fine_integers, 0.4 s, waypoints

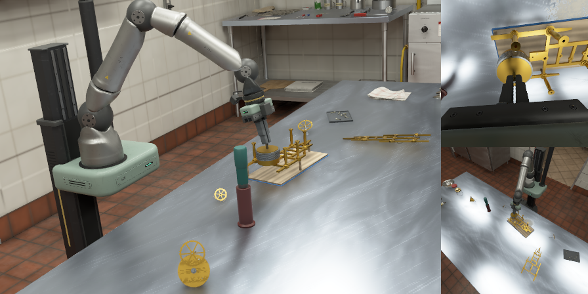R 583 174 888, 24 -3 -97, 15 99 1, 4. Base. Camera 1371 -1309 1443, -52 80 -32, 85 51 -9
58277,17370,88794,2252,28854,-106,391,0,0,0

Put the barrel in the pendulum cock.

58296,17374,88695,2256,28869,-113,2191,0,19,0
